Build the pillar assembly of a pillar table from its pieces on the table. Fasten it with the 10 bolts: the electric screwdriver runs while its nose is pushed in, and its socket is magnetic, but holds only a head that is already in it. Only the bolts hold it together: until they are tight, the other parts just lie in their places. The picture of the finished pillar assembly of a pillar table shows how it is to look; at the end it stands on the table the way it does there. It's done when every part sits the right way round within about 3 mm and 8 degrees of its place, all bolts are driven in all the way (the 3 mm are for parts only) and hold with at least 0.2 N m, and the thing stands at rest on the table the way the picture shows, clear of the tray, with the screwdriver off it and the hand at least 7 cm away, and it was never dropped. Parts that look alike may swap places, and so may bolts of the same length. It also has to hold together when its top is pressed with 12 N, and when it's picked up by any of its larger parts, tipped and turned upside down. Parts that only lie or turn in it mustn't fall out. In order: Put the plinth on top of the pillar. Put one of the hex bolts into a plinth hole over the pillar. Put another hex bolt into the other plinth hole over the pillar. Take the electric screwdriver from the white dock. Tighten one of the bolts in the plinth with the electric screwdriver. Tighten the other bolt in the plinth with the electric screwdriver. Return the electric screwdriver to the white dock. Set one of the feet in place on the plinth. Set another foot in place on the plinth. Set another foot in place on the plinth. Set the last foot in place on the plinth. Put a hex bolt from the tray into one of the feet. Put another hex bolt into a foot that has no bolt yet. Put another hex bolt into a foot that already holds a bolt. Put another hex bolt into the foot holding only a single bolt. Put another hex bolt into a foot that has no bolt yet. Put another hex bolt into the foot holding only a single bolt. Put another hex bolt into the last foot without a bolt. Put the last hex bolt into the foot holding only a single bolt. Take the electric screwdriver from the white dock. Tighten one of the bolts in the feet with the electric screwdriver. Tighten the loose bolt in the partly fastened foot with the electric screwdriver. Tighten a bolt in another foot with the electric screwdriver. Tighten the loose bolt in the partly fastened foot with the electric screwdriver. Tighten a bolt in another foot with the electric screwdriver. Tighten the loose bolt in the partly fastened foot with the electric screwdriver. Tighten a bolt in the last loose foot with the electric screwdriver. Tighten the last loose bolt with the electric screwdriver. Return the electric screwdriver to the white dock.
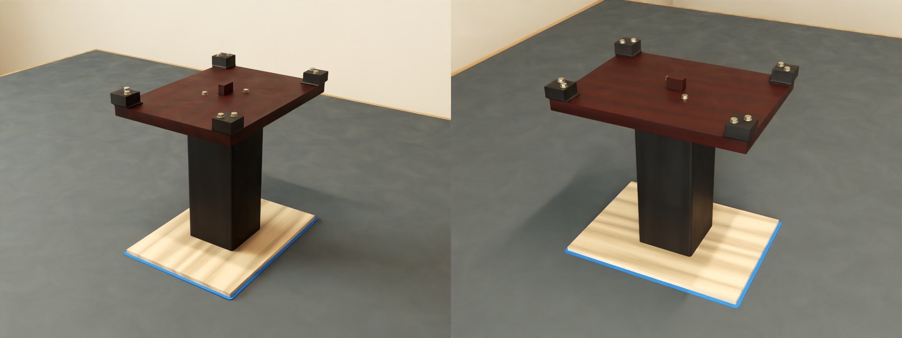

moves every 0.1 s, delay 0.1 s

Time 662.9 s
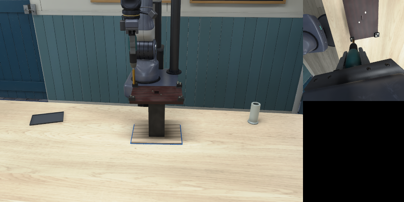C525 R480573525500600501507501400034e488502607

hold
hold
hold
hold
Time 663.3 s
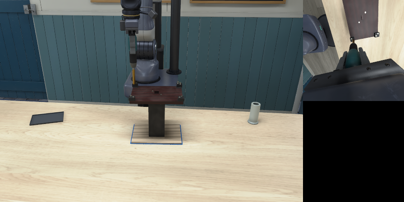C525 R480573525500600501507501400034e488502607

hold
hold
hold
hold
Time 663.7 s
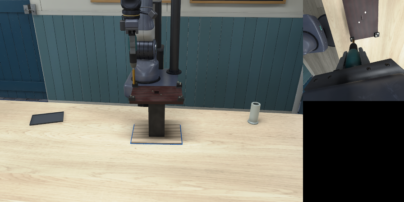C525 R480573525500600501507501400034e488502607

hold
hold
hold
hold
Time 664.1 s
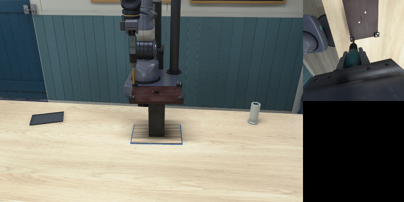C525 R480573525500600501507501400034e488502607

hold
hold
hold
hold
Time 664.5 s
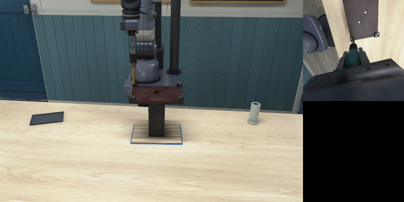C525 R480573525500600501507501400034e488502607

hold
hold
R500503500
R500499500
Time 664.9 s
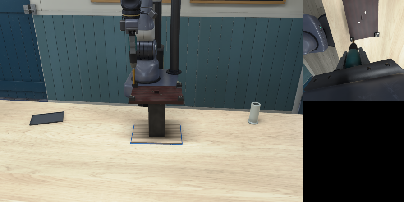C525 R480573525500600501507501400034e488502607

R500495500
R502492500
R504488500
R511485500
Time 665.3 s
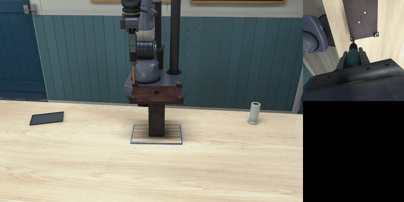C525 R481570525500600500507500400034e488502608

R519488499
R530490498
R540493498
R546494499
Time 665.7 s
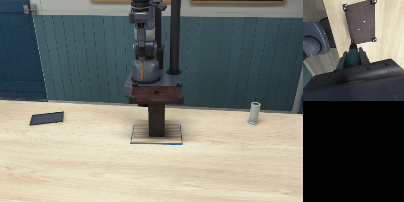C525 R491565524500600500507500400034e489502608

R547494500
R548493501501500499500
R548492500
R545494501
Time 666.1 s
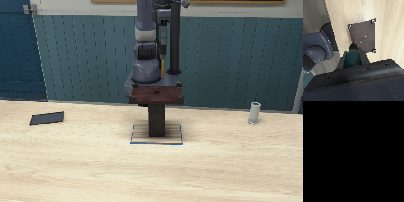C525 R512563524500600501507501400034e491502606

R539497502
R529498502
R519500500
R509501500
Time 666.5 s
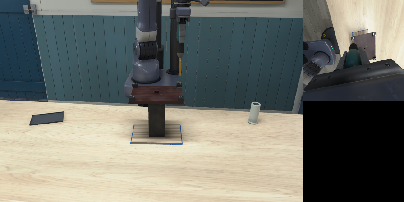C525 R528562524500600500507500400034e494503602

R502502500
R499501500
hold
hold
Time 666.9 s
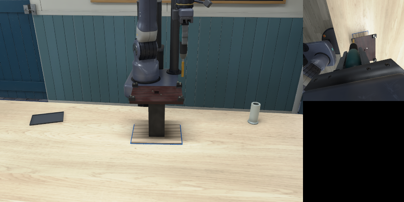C525 R530563524501600500507500400034e495503601

hold
hold
hold
hold
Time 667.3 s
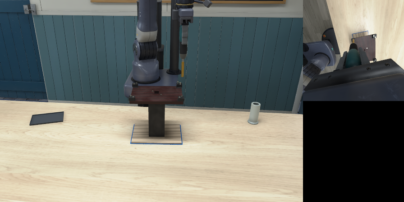C525 R530563523501600500507500400034e495503601

hold
hold
hold
hold
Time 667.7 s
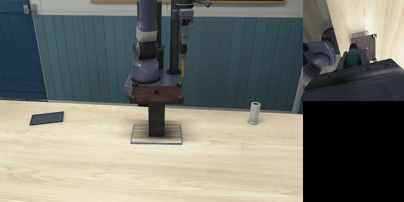C525 R530563523501600500507500400034e495503601

hold
hold
hold
hold
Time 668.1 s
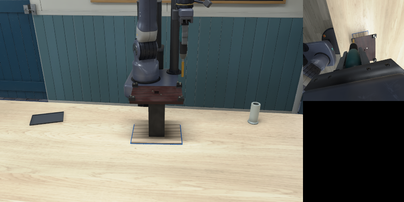C525 R530563523501600500507500400034e495503601

R499500501
R496504500
R492508499
R493509500
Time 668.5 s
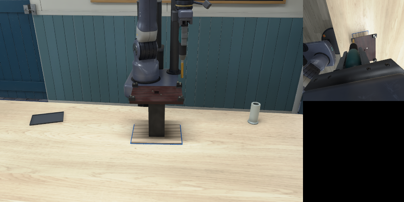C525 R529565523501600500507500400034e495503601

R497508501
R499505500
R499503500
hold
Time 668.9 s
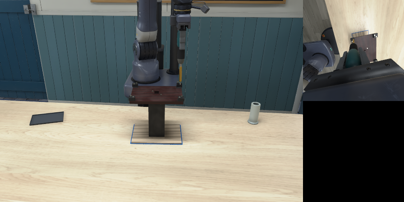C525 R528568523501600500507500400034e495503601

hold
R499499501
hold
hold
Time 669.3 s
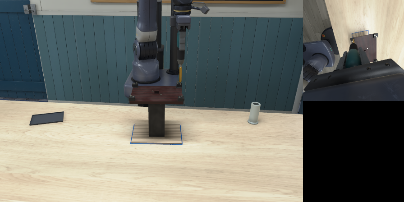C525 R528569523501600501507500400034e495503601

hold
hold
hold
hold
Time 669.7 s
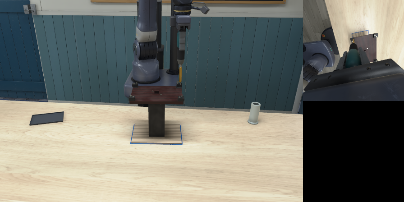C525 R528569523501600501507500400034e495503601

hold
hold
hold
R499499500
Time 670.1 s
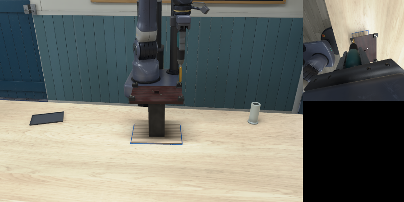C525 R528569523501600500507500400034e495503601

R499501500
R499503501
R499503501
R499503501
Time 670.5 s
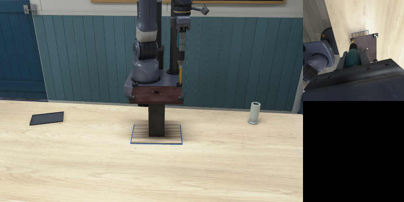C525 R528569523501600500507500400034e495503601

hold
R499503501
hold
hold
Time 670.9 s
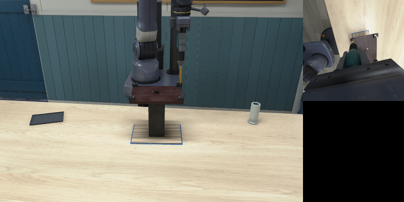C525 R528570523501600500507500400034e495503601

hold
hold
hold
hold
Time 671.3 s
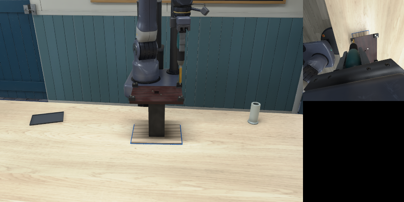C525 R528570523501600500507500400034e495503601

hold
hold
hold
hold
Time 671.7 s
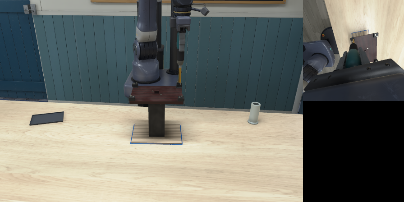C525 R527570523500600501507501400034e495503601

hold
hold
hold
R501501501
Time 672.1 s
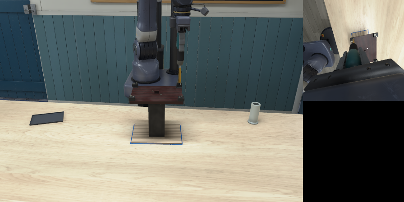C525 R527570523500600500507500400034e495503601

R500500500
hold
R499501500
hold
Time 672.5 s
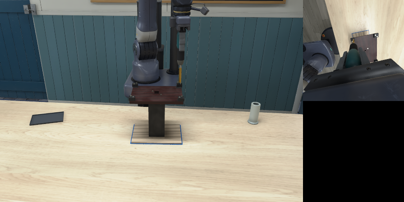C525 R527570523501600501507501400034e495503601

hold
hold
hold
hold
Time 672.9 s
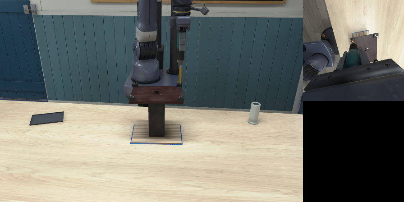C525 R527569523501600501507501400034e495503601

hold
hold
hold
hold
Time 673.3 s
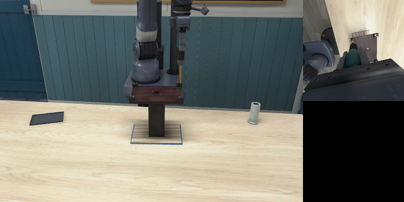C525 R527569523501600501507501400034e495503601

R500500500
R499497500
R499493500
R499488500
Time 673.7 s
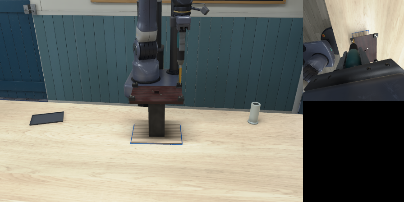C525 R528569523501600501507501400034e495503601

R500486501
R501486501
R501486501
R501491501
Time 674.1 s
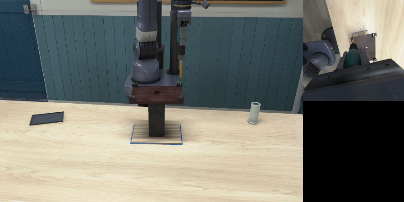C525 R528563523501600500507500400034e495503601

R501496501
hold
hold
hold
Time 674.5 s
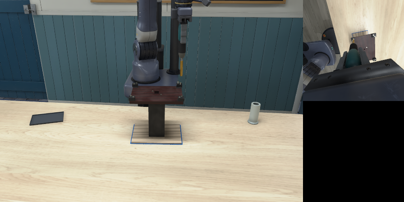C525 R529562523501600500507500400034e495503601

hold
hold
hold
hold
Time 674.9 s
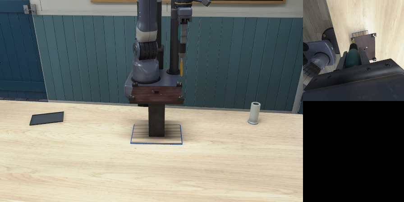C525 R529562523501600500507500400034e495503601

hold
hold
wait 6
R499502501
R497507500
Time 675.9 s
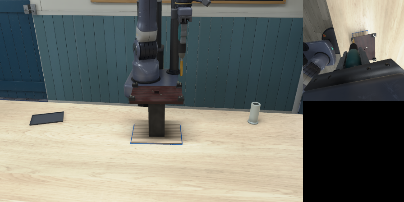C525 R529562523501600500507500400034e495503601

R497510500
R498511500
R499510500
R499506500
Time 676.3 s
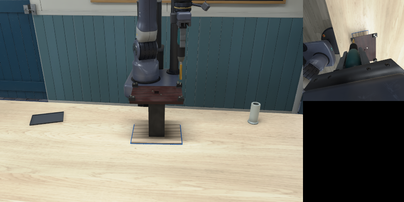C525 R528567523501600501507500400034e495503601

R499503501
R499500501
hold
hold
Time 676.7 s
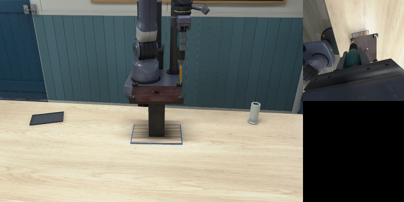C525 R528569523501600501507500400034e495503601

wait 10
R499499501
R499501501
R500503501
R500503500
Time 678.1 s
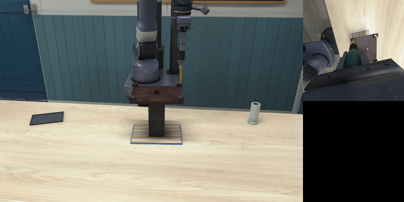C525 R528570523501600500507500400034e495503601

R500503500
R499504500
hold
hold
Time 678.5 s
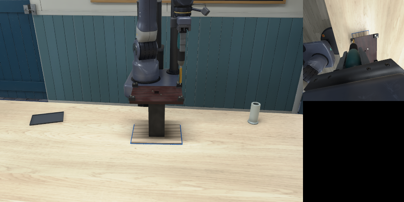C525 R528570523501600501507501400034e495503600

hold
hold
hold
hold
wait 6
